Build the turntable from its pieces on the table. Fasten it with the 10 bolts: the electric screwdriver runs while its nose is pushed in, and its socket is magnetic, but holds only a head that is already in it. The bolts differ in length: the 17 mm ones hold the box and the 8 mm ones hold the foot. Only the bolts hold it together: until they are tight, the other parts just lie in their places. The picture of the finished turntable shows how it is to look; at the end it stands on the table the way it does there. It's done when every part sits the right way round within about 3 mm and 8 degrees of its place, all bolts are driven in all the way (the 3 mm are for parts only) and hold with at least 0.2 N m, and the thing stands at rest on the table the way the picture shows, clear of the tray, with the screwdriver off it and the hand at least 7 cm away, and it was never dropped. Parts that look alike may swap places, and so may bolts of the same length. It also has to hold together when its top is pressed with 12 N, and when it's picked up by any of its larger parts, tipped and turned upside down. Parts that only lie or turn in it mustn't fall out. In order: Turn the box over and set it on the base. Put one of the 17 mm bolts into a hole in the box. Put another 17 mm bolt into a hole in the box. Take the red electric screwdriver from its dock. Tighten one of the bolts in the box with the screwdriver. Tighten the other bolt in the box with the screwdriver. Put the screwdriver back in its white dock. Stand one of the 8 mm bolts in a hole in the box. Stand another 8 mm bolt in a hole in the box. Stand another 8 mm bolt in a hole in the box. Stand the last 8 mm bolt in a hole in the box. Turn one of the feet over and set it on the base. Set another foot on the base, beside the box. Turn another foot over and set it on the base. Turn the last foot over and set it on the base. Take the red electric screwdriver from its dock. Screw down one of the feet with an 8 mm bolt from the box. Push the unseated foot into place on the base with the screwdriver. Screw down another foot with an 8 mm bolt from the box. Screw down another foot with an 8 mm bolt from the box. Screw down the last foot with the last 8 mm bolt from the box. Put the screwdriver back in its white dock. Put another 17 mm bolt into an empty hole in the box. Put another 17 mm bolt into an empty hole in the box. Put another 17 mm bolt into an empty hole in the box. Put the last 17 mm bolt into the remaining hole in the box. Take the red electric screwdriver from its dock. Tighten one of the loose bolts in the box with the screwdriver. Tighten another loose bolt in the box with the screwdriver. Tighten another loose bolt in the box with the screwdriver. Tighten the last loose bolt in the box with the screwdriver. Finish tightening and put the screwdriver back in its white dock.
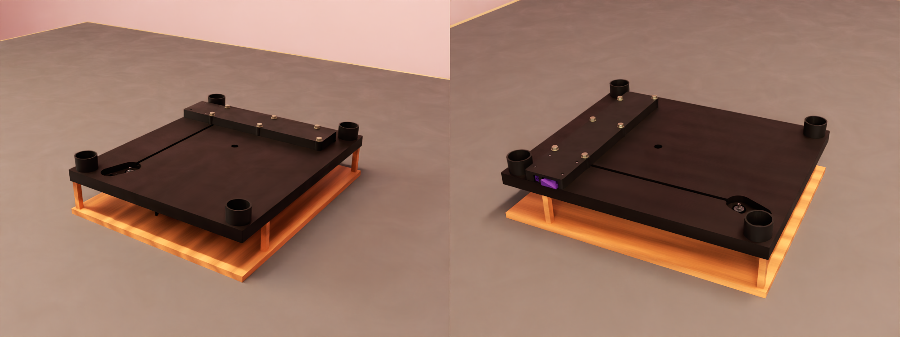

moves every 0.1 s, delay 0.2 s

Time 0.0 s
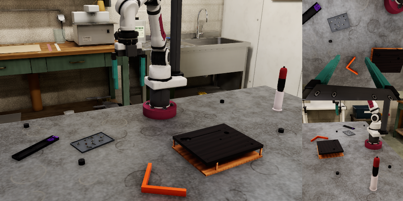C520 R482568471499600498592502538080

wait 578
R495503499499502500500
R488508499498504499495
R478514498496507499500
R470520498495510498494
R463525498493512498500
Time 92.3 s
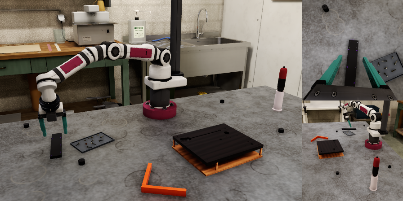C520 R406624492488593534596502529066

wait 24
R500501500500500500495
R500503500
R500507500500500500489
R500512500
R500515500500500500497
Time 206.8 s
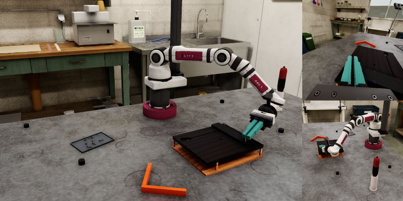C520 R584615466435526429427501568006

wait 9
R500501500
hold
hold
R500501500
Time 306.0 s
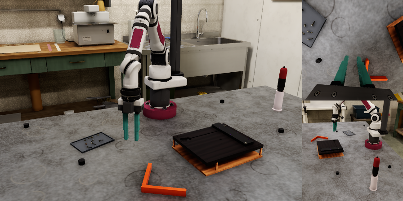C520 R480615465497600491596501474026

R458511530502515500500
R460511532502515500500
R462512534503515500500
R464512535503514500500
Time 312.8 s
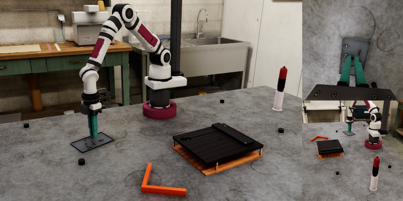C520 R441629497497600501572502430010

R500506500
R500504500
R500503500
hold
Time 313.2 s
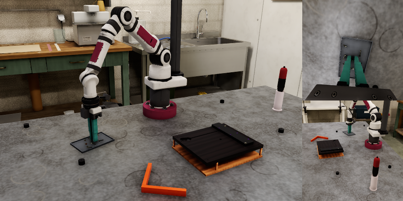C520 R441633497497600501571502430010

R500501500500500500490
hold
hold
hold
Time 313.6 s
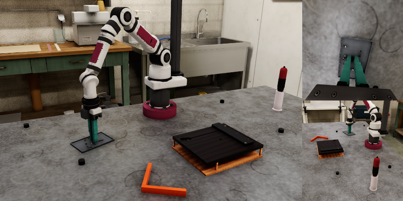C520 R441633497498600501571502430007

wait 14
R500500500
R500496500
R501491499
R507487496501501498500
R514485490503503496500
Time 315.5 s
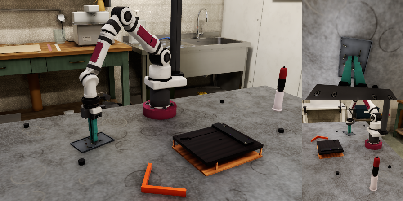C520 R441632497497600501571502430006

R524487483506506494500
R533490477507509492500
R539493475508510490500
R544494476508510488500
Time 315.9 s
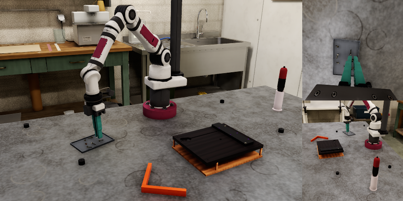C520 R449626492504600507567503425006

R546494478507510488500
R547494480506511487500
R549494483506511487500
R550494485506511486500
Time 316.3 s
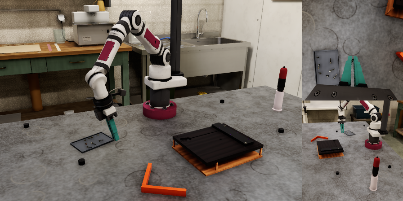C520 R468624482521596517555503417006

R551495488506511486500
R552494490506511486500
R552493494505511485500
R552493497504512485500
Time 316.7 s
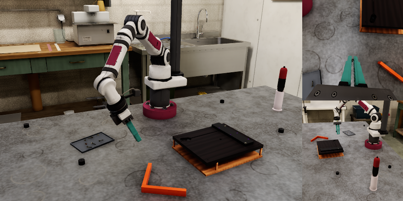C520 R489621476541589521541503409006

R552493499504512485500
R552493502504511485500
R551493505503511485500
R550493508502512485500
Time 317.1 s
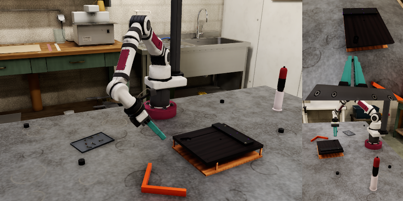C520 R512619475562576518526502403006

R549494511501512485500
R547494514501511485500
R547493517501511485500
R545493519500511485500
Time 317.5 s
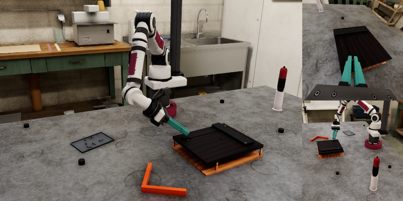C520 R534616480579561508510501400006

R544493522500510485500
R541494524499510485500
R537495524499510487500
R531497522499508489500
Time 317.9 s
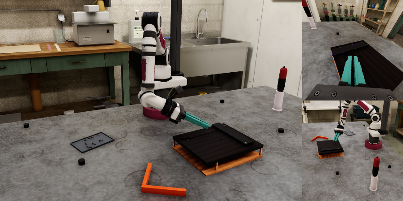C520 R555614489591542495494501400006

R521502516499505492500
R511507509499503495500
R505507504
R502506502500501500500
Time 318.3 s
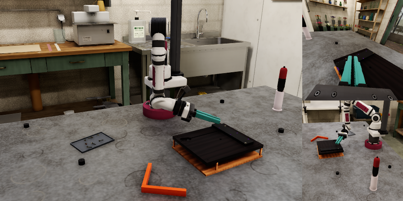C520 R566614497595529484484501401006

hold
hold
hold
hold
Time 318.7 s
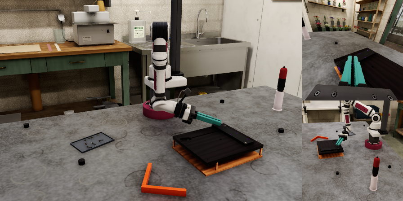C520 R567616498595528483482501402006

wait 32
R500502500500499499500
R499505500501499499500
R499505500
hold
hold
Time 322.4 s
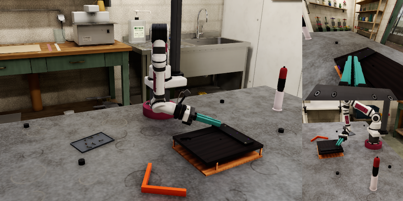C520 R567617498595527484483502401006

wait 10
R500500499500499500500
hold
R500500500
hold
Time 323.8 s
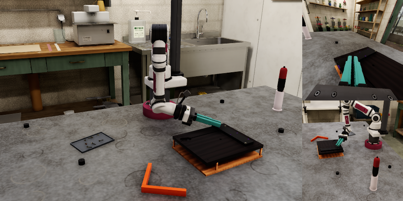C520 R567617498595527485484502401006

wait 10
R500501500
hold
R500501500
R500501500
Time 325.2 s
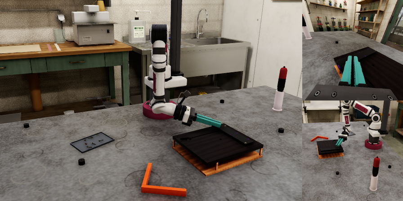C520 R567618497595527485484502401006

R500501500
R500501500
R500501500
R500501500
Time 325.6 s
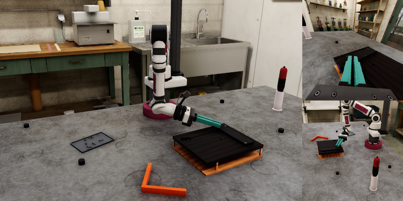C520 R567618497595527485484502401006

R500501500
hold
hold
hold
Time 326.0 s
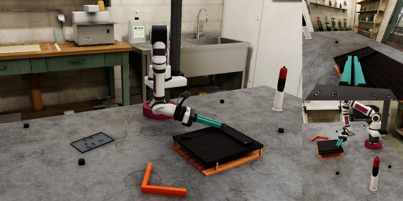C520 R567618498595527485484502401006

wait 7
R500500500500500500514
R500500500500500500506
hold
hold
hold
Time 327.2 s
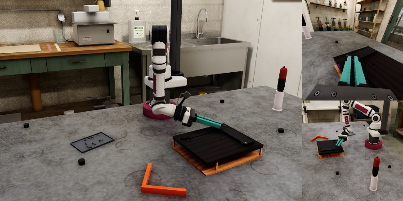C520 R567618497595527485484502401016

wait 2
R500498500
R500496500
R500493500
R500491500
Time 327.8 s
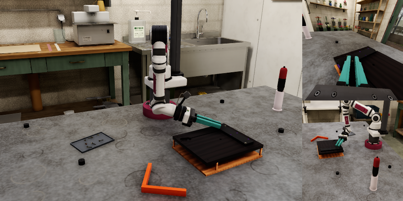C520 R567618497595527485484502401012

R500491500
R500493500
hold
hold
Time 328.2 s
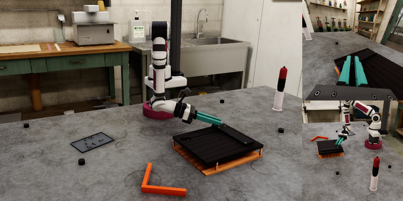C520 R567615498595527485484502401012

hold
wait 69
R497500498500501501505
R491501493501502503500
R483503487501504506504
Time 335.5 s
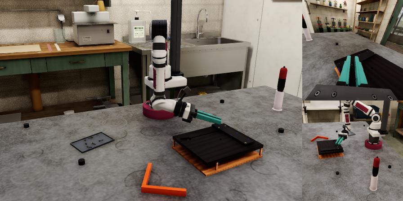C520 R567614497595527485484502401012

R472504479502506510500
R464504474503508512500
R459505472504509513500
R455506474505510514503
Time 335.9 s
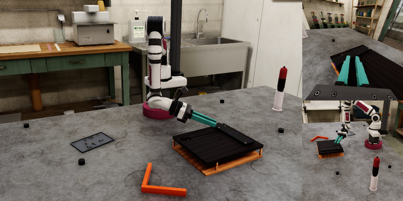C520 R559615492591536480478502402016

R452506476505510515500
R450506478505510514503
R449506480505510514500
R449506484506510514500
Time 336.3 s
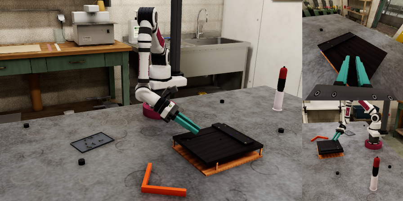C520 R540617481579554472465503406019

R448506487507510514500
R446505491507510514503
R446505494507510513500
R446506497508510512500
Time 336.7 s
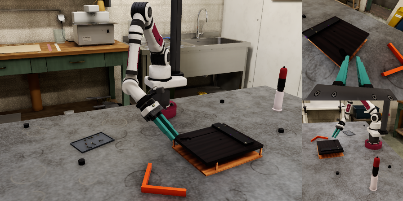C520 R518619474563571467451503413021

R446506501509510512500
R447505504509509512500
R447505507509509512500
R447506510509509512505
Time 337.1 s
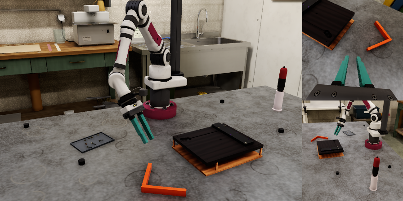C520 R494621473545584469439503421024

R448506512510509511500
R449506515511509511500
R450505519511509510497
R451505521511509510500
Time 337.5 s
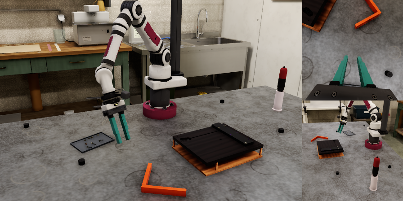C520 R471623477527593476428503430029

R452506524511509510500
R454506527511509509500
R457505527511508508500
R465504524510507507500
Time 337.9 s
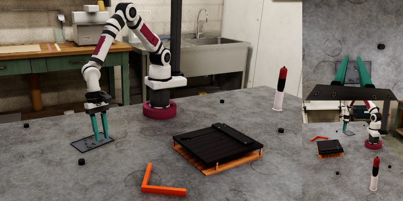C520 R450624486512599488419503441026

R476503517507505505500
R486502510504503504500
R494501505
R499500502501500501500
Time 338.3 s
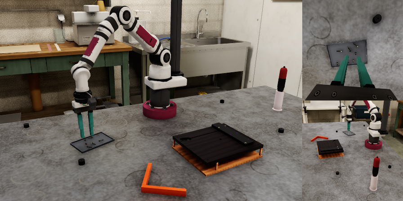C520 R436626496503600499414503450026

hold
R500500500
hold
hold
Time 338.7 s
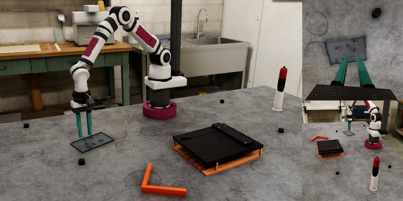C520 R434626498501600502413502451026

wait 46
R500501500500500500486
R499503501
R499506502
R499509502500501500500
R499510502
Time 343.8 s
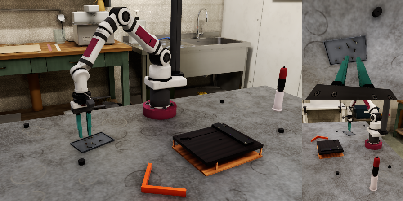C520 R434627498501600502413502451016

R500509501
R500508500
R500507500
R500506500
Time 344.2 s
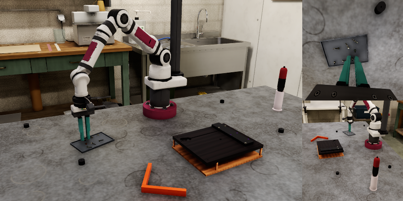C520 R433631498501600502413502452012

hold
R499501500
hold
R500501500500500500488
hold
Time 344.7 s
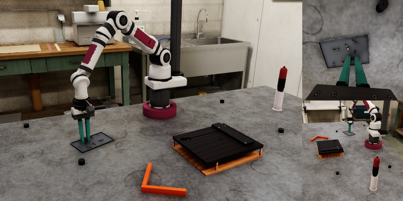C520 R433633498501600502413502452012

hold
hold
hold
hold
hold
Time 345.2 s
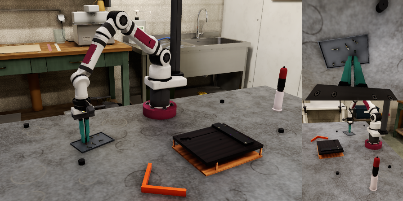C520 R433633498501600502412502452006

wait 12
R500500500
R500496500
R501492500500499500500
R504488497500494500500
R508486492500488500500
R514488486500480499500
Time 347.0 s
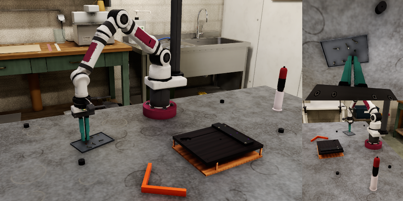C520 R434631498501600502413501450006

R519493482500473499500
R523495480500469499500
R524496479500468499500
R525496480500467499500
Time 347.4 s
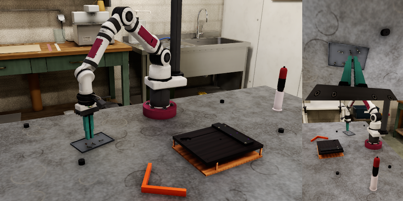C520 R440626491500600502435502424006

R526497481499467499500
R527496481499467498500
R527496481500467498500
R528497483500467498500
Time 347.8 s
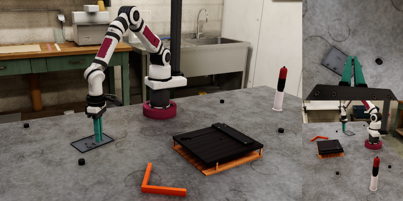C520 R451625482499600502480502402006

R528497485500467497500
R529497486500468497500
R529497486501467497500
R529496487501467497500
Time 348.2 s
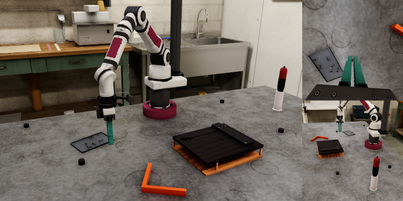C520 R463623474501600503530503405006

R530496488501467497500
R531497489502467497500
R530497490503468497500
R530497491504468497500
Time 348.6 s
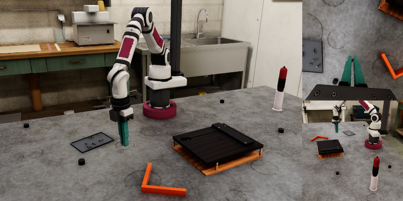C520 R477621467502600506573503432006

R531497492504468497500
R531497493504468498500
R532497495505467499500
R532497496506468499500
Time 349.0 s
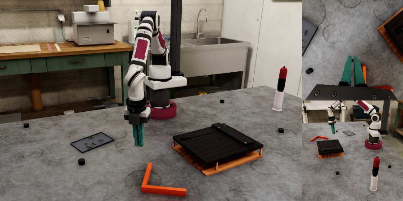C520 R491620463501599513597503475006

R531497496506468500500
R531497497506468501500
R532497498506468502500
R532496499506468503500
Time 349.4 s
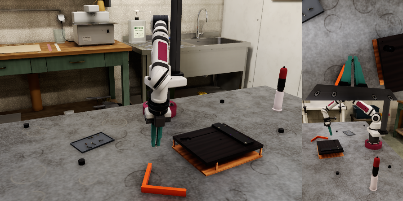C520 R506619461492598520597503525006

R531497500507468503500
R531497501506468504500
R531497502505469506500
R532497504505469507500
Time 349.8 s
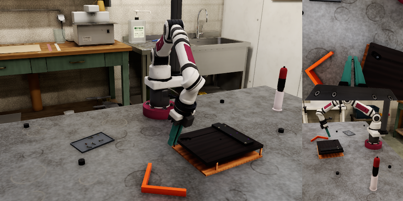C520 R521617461476595522573502568006

R531496504505469508500
R530497505504468509500
R530497506503469509500
R530497506501469510500
